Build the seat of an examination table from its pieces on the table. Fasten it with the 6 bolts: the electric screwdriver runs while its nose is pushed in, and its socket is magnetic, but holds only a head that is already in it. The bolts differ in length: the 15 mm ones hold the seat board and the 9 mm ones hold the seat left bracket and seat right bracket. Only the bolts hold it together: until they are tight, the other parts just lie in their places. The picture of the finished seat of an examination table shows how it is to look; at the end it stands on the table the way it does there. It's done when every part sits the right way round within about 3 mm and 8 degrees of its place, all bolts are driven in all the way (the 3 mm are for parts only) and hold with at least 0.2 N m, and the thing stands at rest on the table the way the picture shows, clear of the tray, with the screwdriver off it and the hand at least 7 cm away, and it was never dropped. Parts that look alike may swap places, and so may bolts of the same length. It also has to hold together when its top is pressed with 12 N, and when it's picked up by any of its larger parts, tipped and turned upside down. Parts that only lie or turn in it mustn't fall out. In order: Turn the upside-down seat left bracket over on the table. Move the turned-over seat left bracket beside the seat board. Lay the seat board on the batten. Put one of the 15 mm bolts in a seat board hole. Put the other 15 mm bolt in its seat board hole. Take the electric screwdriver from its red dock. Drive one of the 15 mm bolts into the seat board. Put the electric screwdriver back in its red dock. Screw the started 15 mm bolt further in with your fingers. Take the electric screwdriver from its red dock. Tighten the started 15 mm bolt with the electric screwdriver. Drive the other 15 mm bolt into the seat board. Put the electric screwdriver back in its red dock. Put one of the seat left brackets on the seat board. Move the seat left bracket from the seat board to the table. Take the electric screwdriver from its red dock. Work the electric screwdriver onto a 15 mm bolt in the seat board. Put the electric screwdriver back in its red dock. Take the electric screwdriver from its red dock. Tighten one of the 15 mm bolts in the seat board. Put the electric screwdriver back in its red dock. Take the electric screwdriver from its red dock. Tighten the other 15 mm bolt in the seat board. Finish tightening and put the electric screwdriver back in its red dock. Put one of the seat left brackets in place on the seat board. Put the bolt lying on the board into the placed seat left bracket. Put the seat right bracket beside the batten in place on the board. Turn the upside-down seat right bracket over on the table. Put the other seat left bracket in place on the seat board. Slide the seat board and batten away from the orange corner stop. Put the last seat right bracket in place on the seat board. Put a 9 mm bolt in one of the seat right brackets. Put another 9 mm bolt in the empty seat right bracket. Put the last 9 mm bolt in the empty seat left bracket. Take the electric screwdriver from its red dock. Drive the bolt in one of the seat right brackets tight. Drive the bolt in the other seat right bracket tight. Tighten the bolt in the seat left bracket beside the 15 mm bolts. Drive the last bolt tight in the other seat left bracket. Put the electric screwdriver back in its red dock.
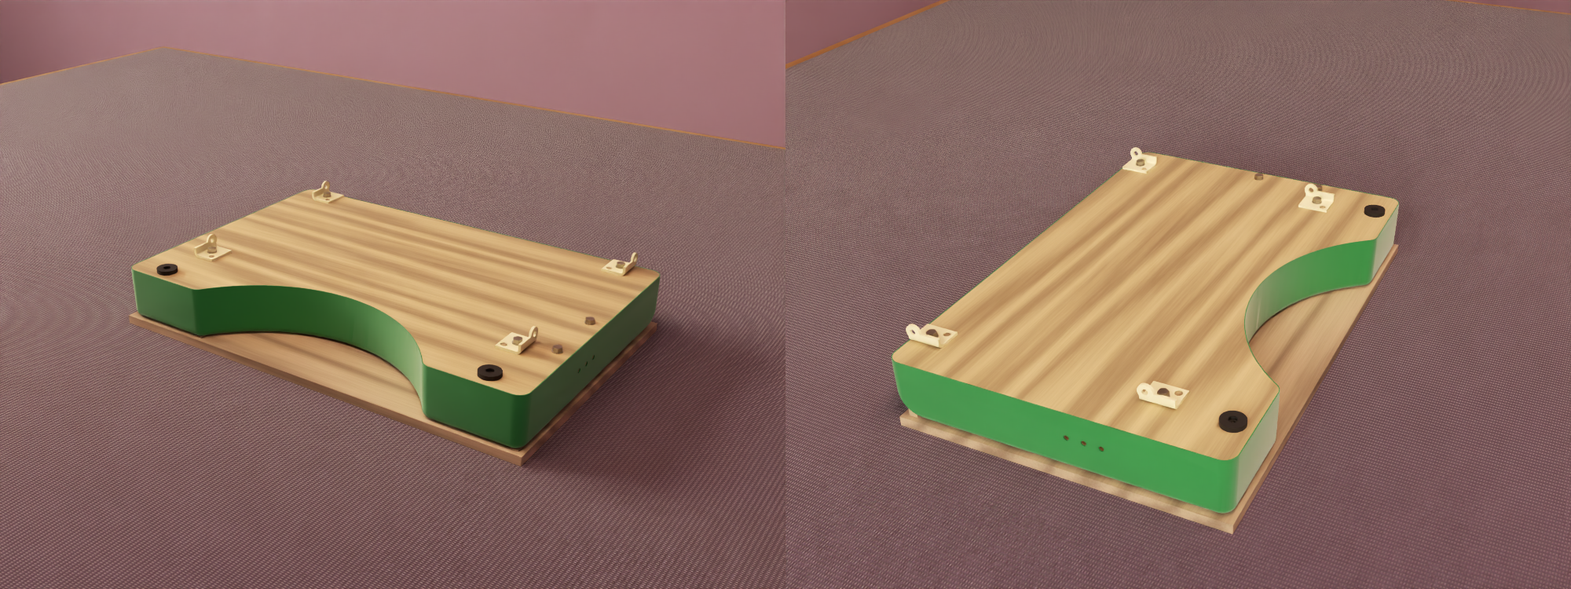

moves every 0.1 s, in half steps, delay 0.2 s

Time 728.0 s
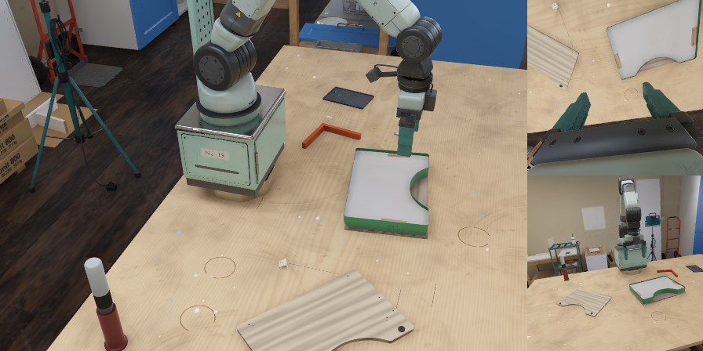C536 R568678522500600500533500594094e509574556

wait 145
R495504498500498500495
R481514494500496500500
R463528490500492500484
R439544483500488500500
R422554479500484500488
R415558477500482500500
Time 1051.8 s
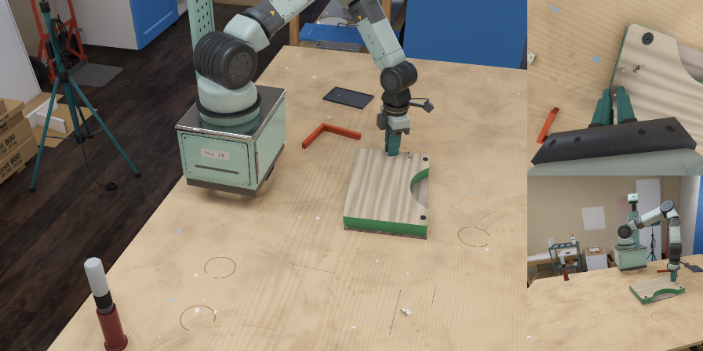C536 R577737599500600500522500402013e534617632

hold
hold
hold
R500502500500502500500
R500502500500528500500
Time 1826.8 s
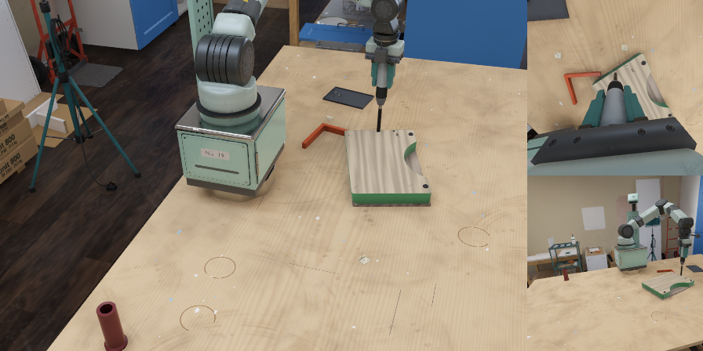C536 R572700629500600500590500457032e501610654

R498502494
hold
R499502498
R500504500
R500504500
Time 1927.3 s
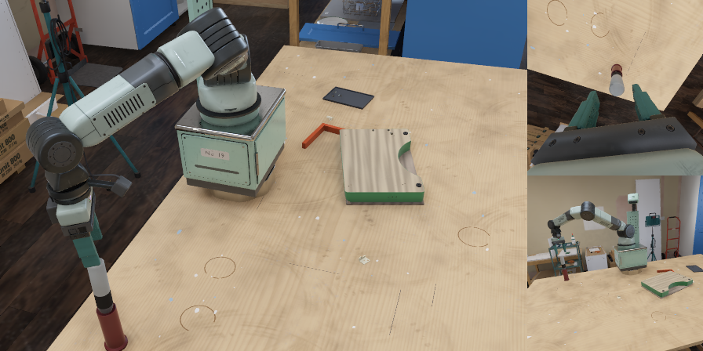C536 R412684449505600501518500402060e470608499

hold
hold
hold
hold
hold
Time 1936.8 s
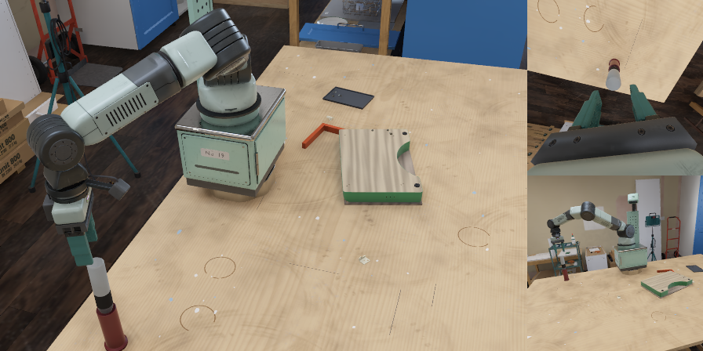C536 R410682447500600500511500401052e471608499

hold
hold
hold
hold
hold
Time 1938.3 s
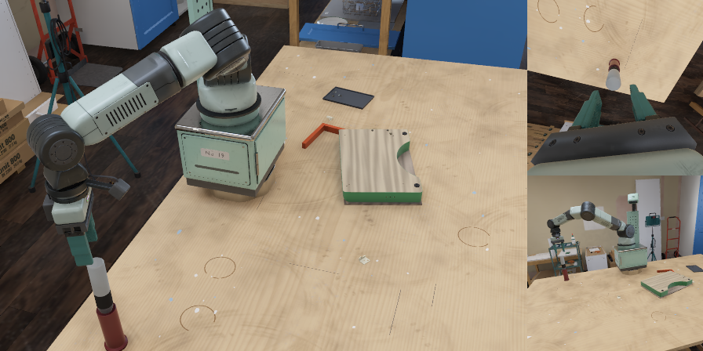C536 R410682447500600500511500401052e471608499

hold
hold
hold
hold
hold
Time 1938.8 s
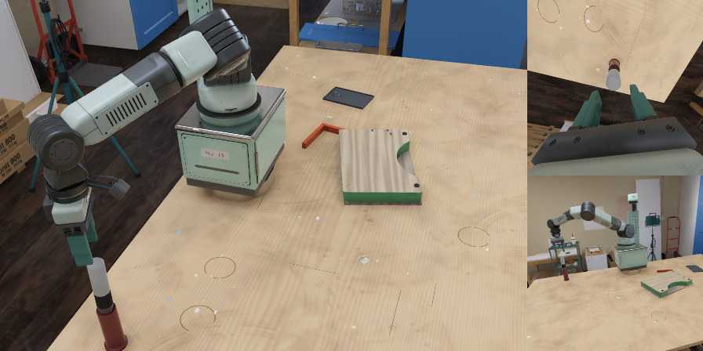C536 R410682447500600500511500401052e471608499

hold
hold
hold
R500506500500500500503
R503520501
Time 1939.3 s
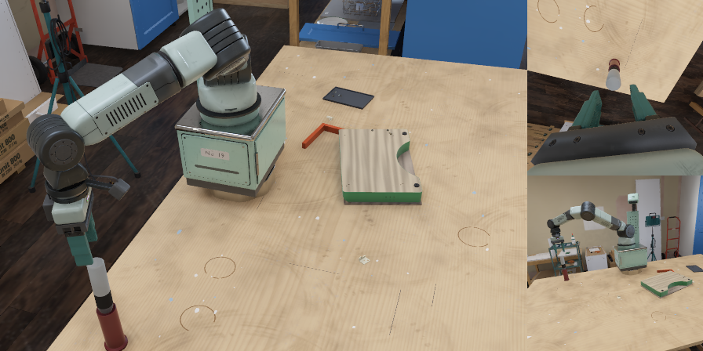C536 R410682447500600500511500401052e471608499

R505538502500500500494
R508554504
R505566502
R503568501
R501568502
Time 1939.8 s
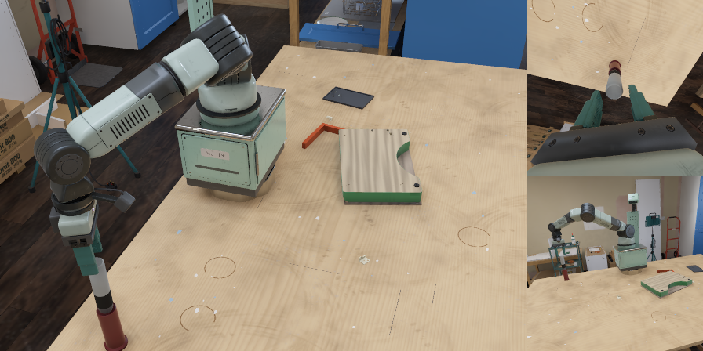C536 R411693448500600500511500401048e472611497

R502564499e501534485
R501558497
R501544497
R500528500
hold
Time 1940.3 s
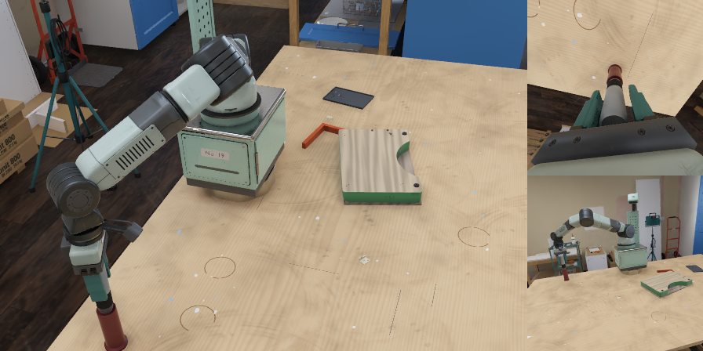C536 R412708448500600500511500401048e472619494

R500504500
hold
R500500500500500500460
R500500500500500500460
R500500500500500500460
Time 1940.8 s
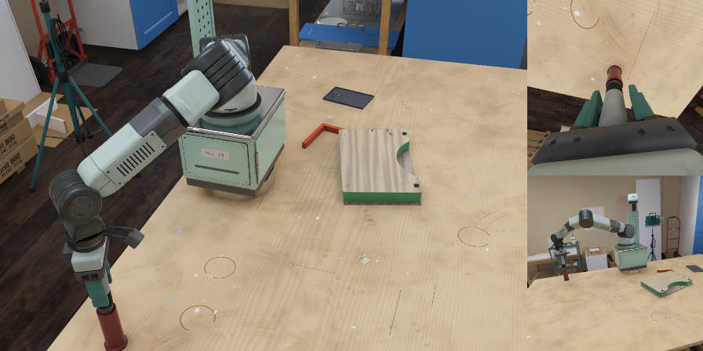C536 R412710448500600500511500401048e471620494

hold
R500500500500500500465
hold
hold
hold
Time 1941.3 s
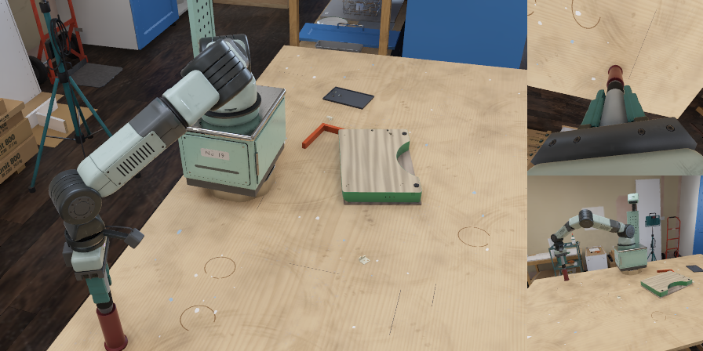C536 R411710448500600501511501401032e471620494

hold
hold
hold
hold
hold
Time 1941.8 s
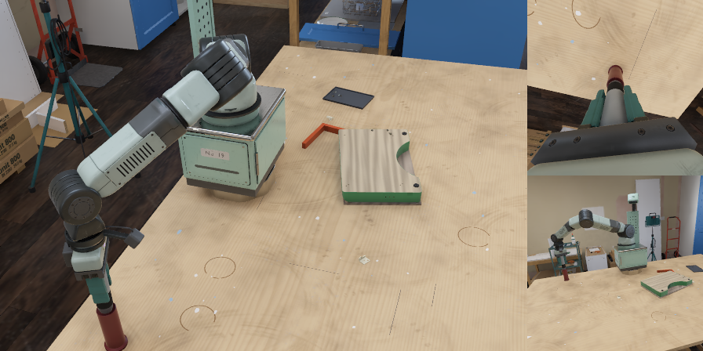C536 R411710448500600501511501401032e471620494

hold
hold
hold
hold
hold
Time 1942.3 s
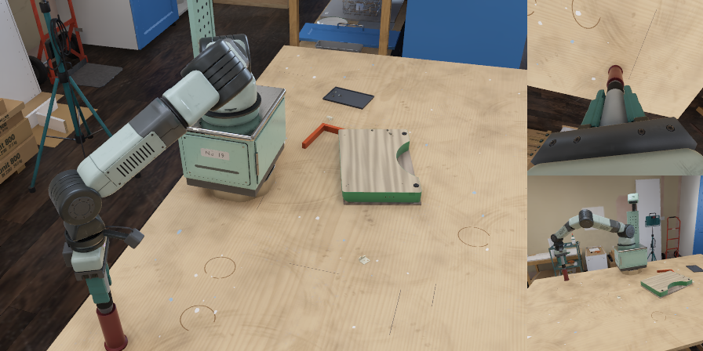C536 R411710448500600501511501401032e471620494

hold
hold
hold
hold
hold
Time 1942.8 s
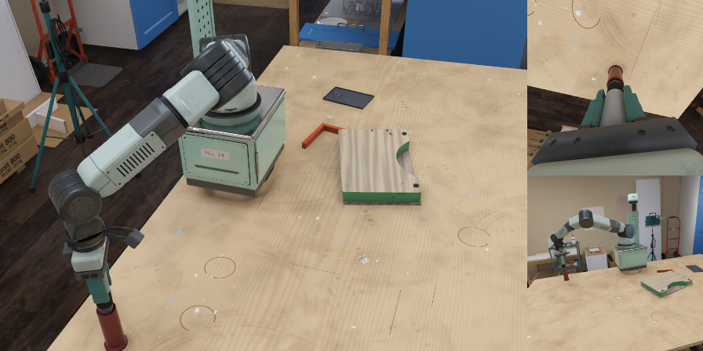C536 R411710448500600501511501401032e471620494

hold
hold
hold
hold
hold
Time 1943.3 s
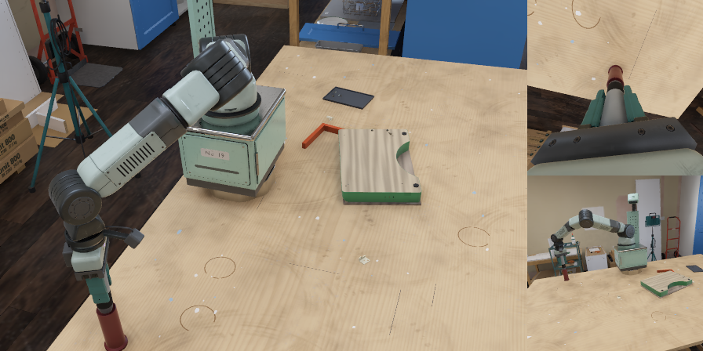C536 R411710448500600501511501401032e471620493

hold
hold
hold
hold
hold
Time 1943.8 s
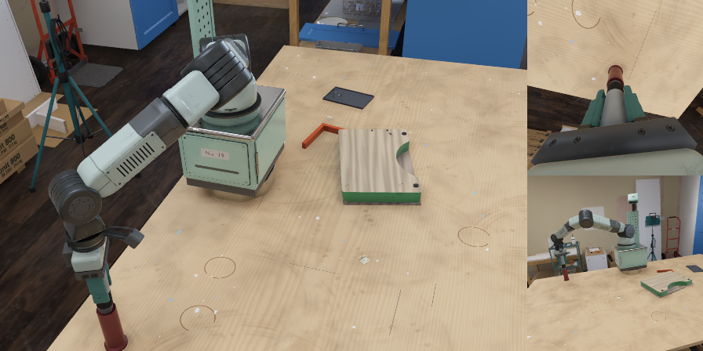C536 R411710448500600501511501401032e471620493

hold
hold
hold
hold
hold
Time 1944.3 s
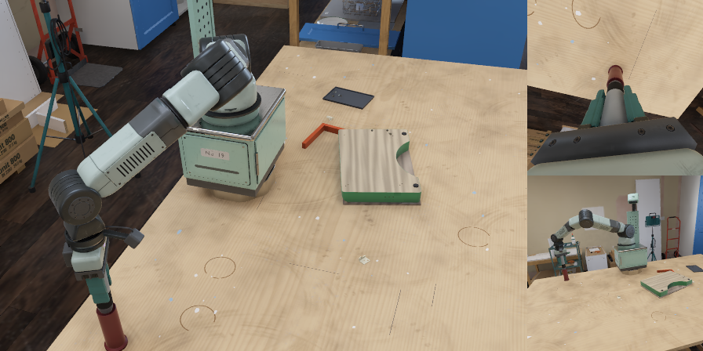C536 R411710448500600501511501401032e471620493

hold
hold
hold
hold
hold
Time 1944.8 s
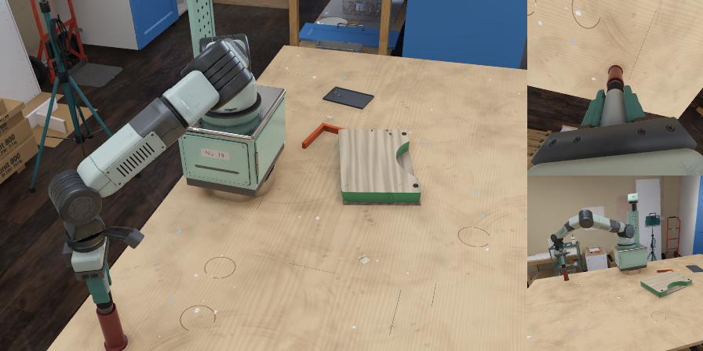C536 R411710448500600501511501401032e471620493

hold
hold
hold
hold
hold
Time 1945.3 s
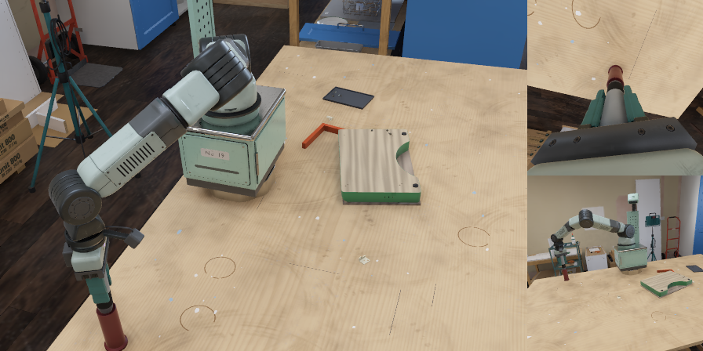C536 R411710448500600501511501401032e471620493

hold
hold
hold
hold
hold
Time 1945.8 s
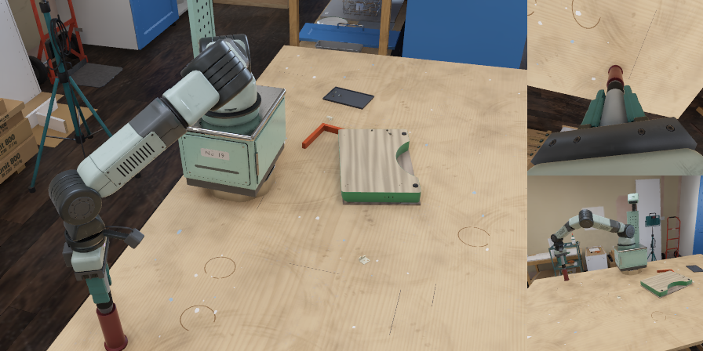C536 R411710448500600501511501401032e471620493

hold
hold
hold
hold
hold
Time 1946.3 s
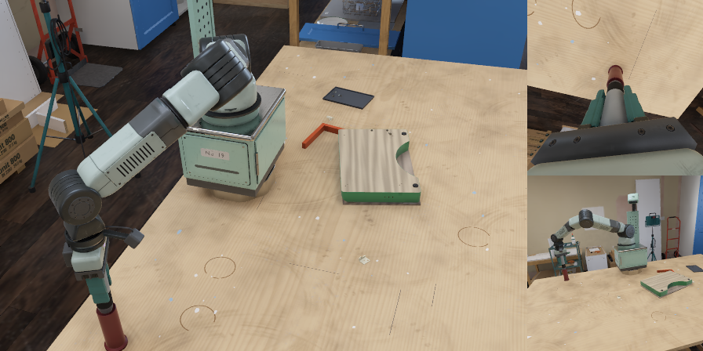C536 R411710448500600501511501401032e471620493

hold
hold
hold
hold
hold
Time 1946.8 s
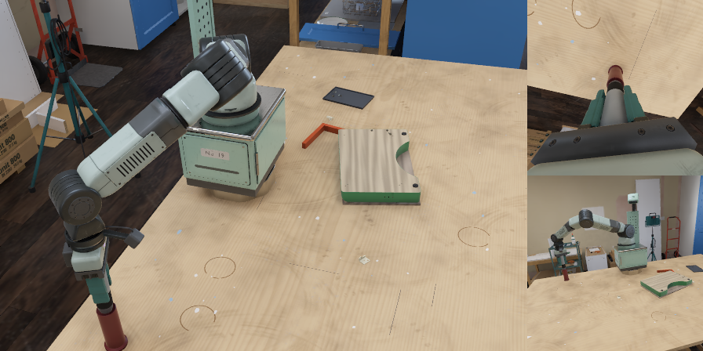C536 R411710448500600501511501401032e471620493

hold
hold
hold
R499490498
R499474498
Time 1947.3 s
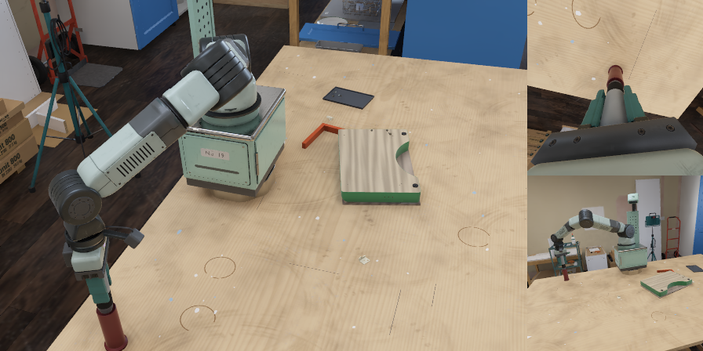C536 R411710448500600501511501401032e471620493

R497448497
R499426496
R499412496
R502408499e509462518
R501414502
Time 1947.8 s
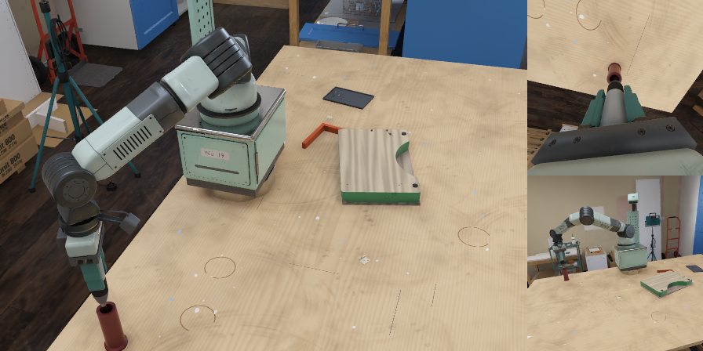C536 R411696447500600500511500401032e472613497

R501424502
R498444501
R501460502
R501476502
hold
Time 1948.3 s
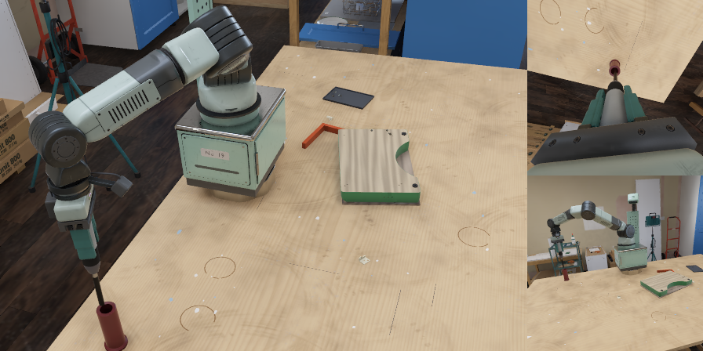C536 R411680448500600500511500401032e472606500

hold
hold
hold
hold
hold
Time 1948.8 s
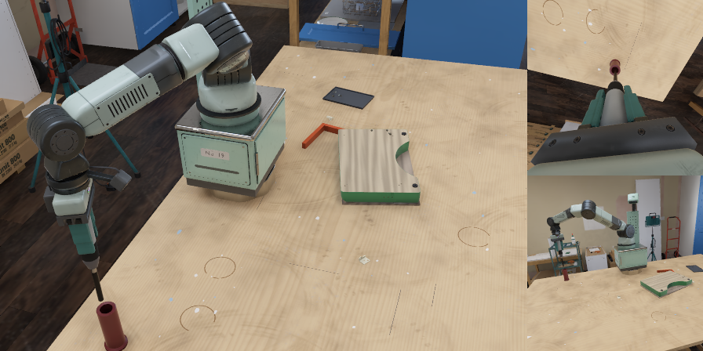C536 R411678448500600500511500401032e472606501

hold
hold
hold
hold
hold
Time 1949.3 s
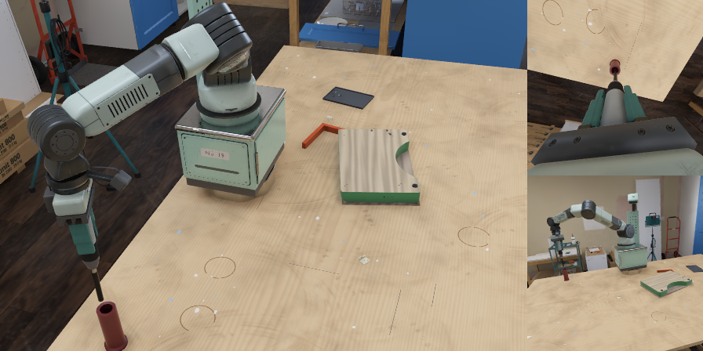C536 R411678448500600500511500401032e472606501

Re492488507
Re478472516
Re468462524
Re464462525
Re462466526
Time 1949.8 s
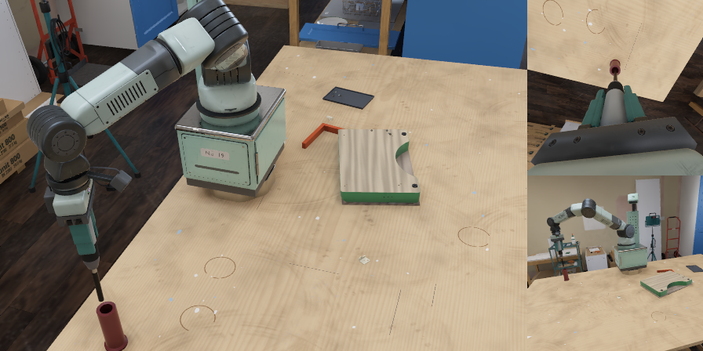C536 R411679448500600500511500401032e468601503

Re462470524
Re462474524
Re459476523
Re459478523
Re461482522
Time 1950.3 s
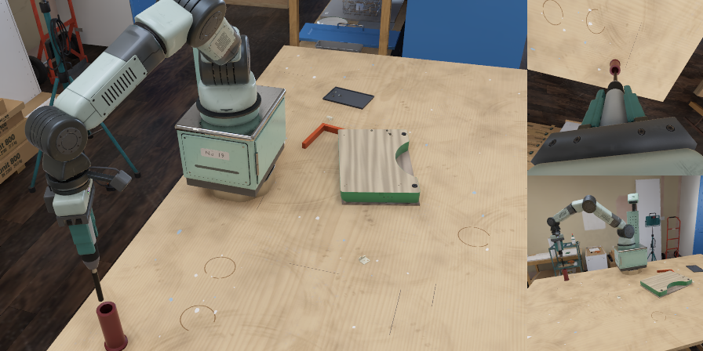C536 R411679448500600500511500401032e459594509

hold
Re486494507
hold
hold
hold
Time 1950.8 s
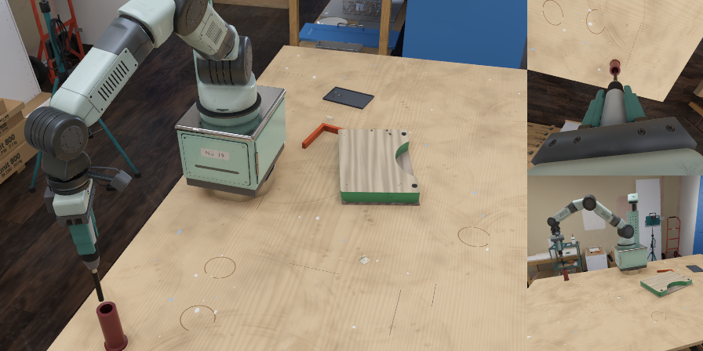C536 R411679448500600500511500401032e453592512

hold
hold
hold
hold
hold
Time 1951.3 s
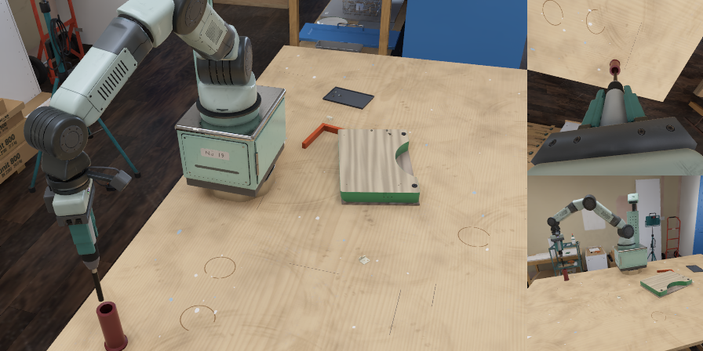C536 R411679448500600500511500401032e453592512

hold
hold
hold
hold
hold
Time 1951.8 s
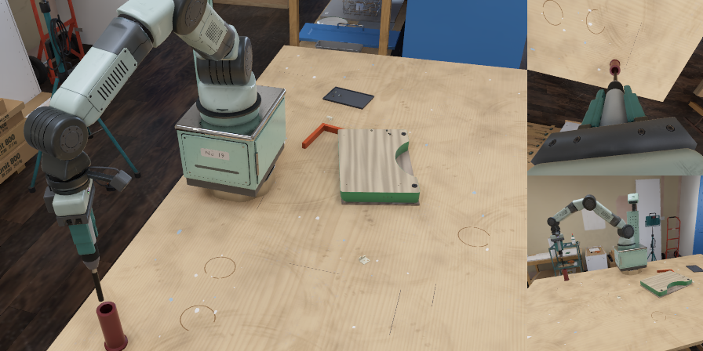C536 R411679448500600500511500401032e453592512

hold
hold
hold
R504498505
R517498517500496500500
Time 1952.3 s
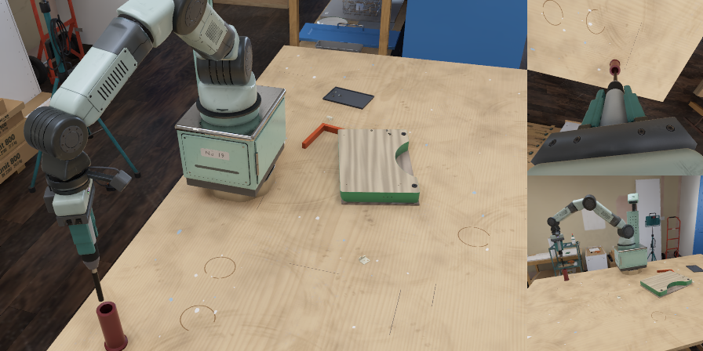C536 R411679448500600500511500401032e453592512

R534500537500494500500
R554502557500490500500
R566504574500488500500
R573504582500486500500
R577506585500486500500
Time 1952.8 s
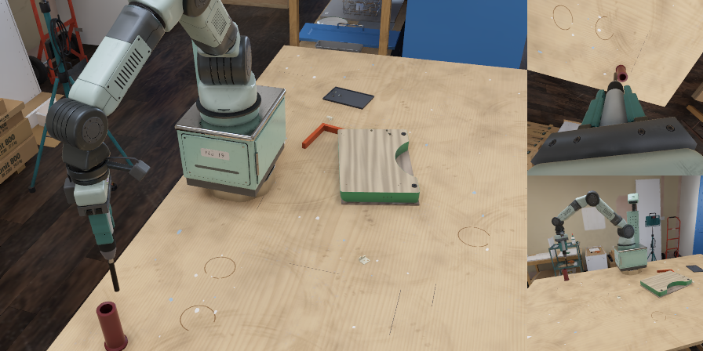C536 R421679459500600499517499402032e459583521

R576502583502486499500
R578502583502486499500
R580502582502486499500
R579506580500486500500
R580506578500486500500
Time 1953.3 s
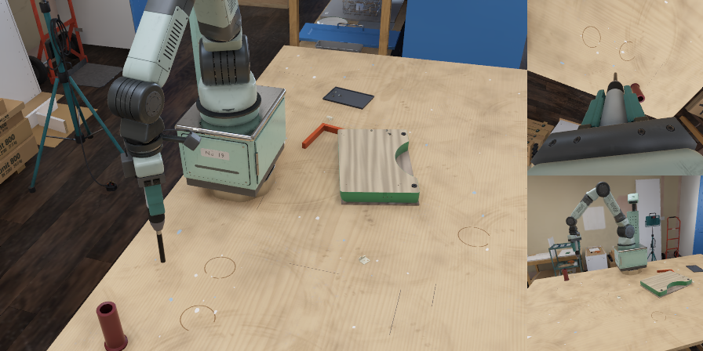C536 R441681480500600499530500405032e468570538

R582506577502486499500
R583506575502484499500
R587506571502484499500
R592506569500484500500
R596504562500486500500
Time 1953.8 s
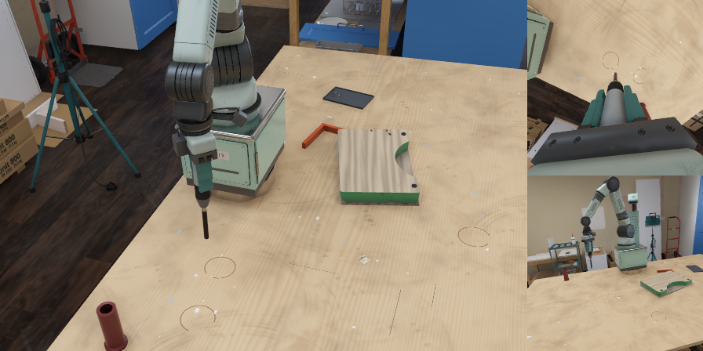C536 R463683500500600500542500409032e472564554

R599502552500486500500
R599502546502486499500
R604504542502486499500
R606506541499486498500
R603506544499488498500
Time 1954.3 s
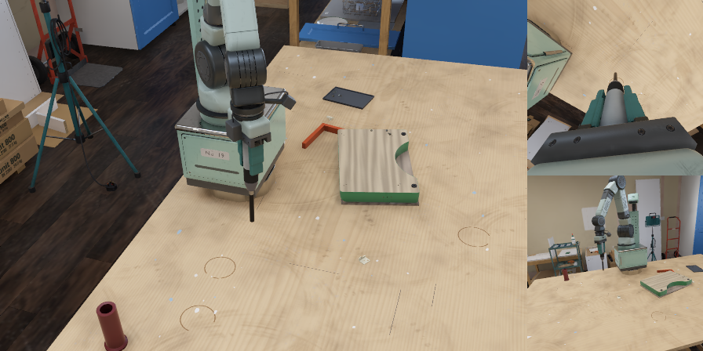C536 R489685513499600500554500416032e475563563

R602506555502488499500
R594504562502488499500
R588504571500488500500
R582504577499490498500
R575506582501490497500
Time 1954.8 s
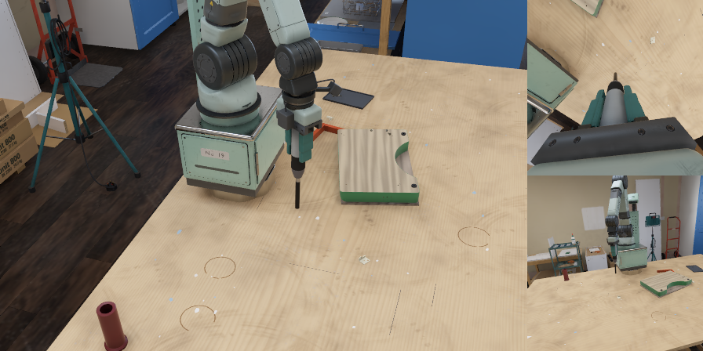C536 R514686528499600500563500422032e482563565

R573506587502490499500
R568504591500490500500
R562502597500488500500
R550504601502488499500
R542506606502488499500
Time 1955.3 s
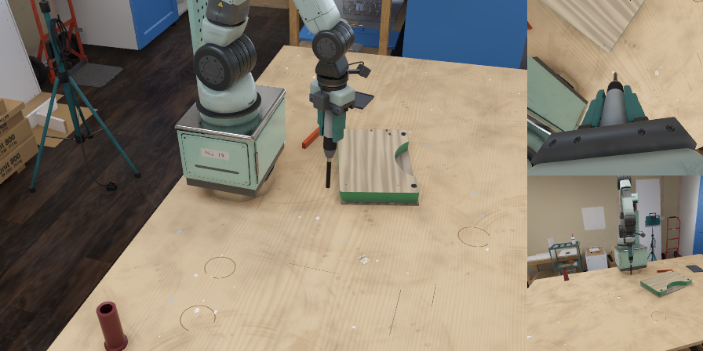C536 R532688550500600499570499428032e488563570

R536506608502488499500e522504515
R535508606500486500500
R538508603500486500500
R545508605502484499500
R550504599502484499500
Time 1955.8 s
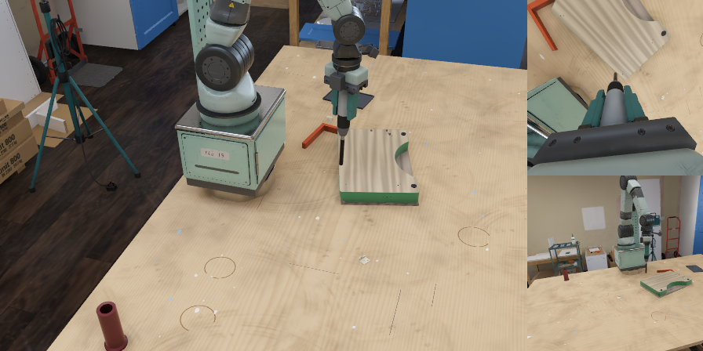C536 R542690578500600499578500437032e495565575

R558504594502486499500
R567504593500486500500
R570506590500486500500
R572506591500484500500
R573504587502484499500
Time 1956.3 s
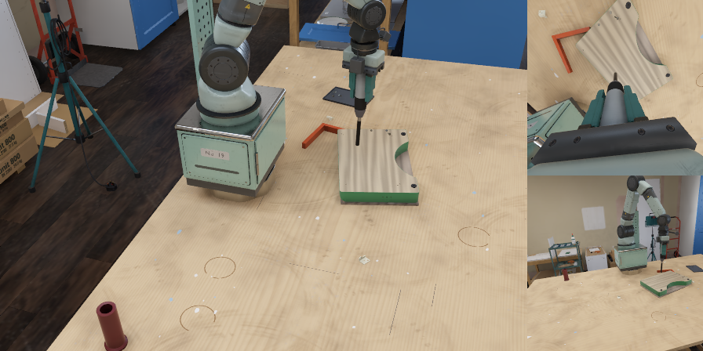C536 R557692602500600500585500448032e509570583

R573506582501486497500
R568510572501488497500e556540527
R557516559500490500500
R533520533
R514522514
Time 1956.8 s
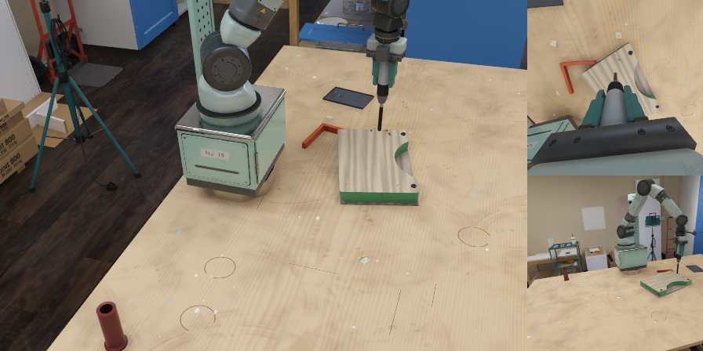C536 R574695622500600500591500458032e523580591

R505514502
R502504499
hold
hold
hold
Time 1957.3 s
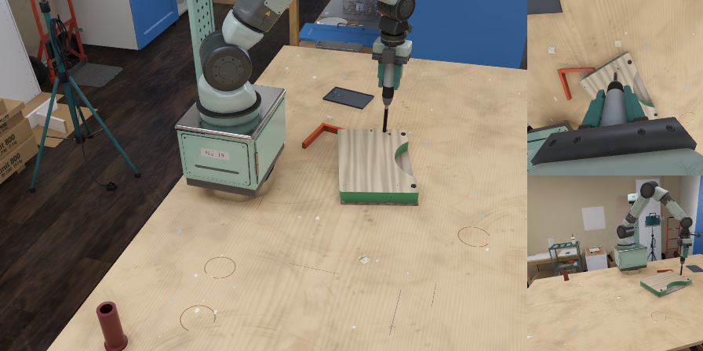C536 R576698624500600500591500459032e526583592

hold
hold
hold
hold
hold
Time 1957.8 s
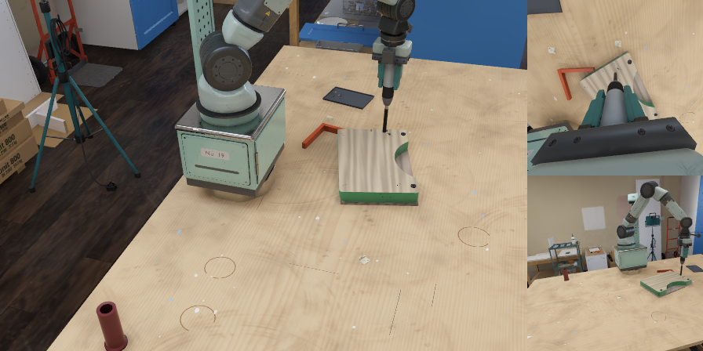C536 R576698624500600500591500459032e526583592

hold
hold
hold
hold
hold
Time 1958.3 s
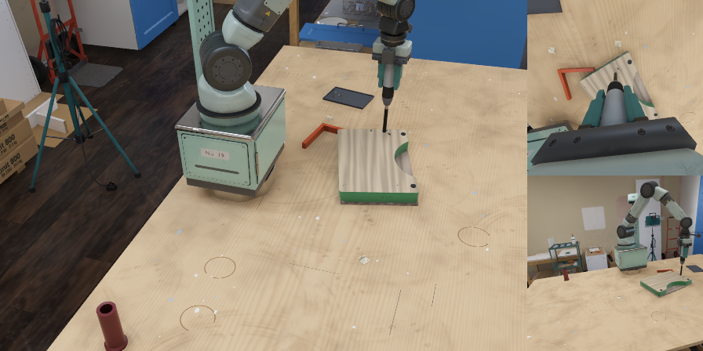C536 R576698624500600500591500459032e526583592

hold
hold
hold
hold
hold
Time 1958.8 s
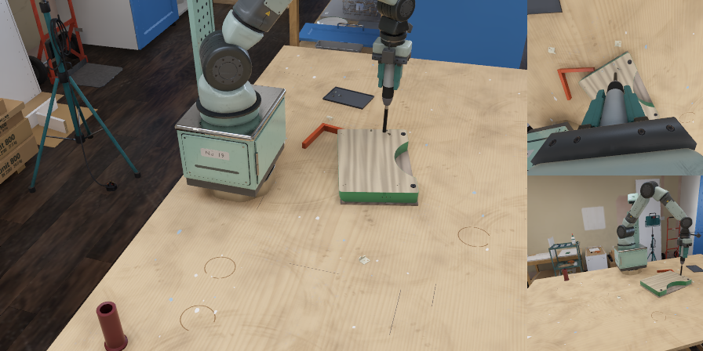C536 R576698624500600500591500459032e526583592

hold
hold
hold
hold
hold
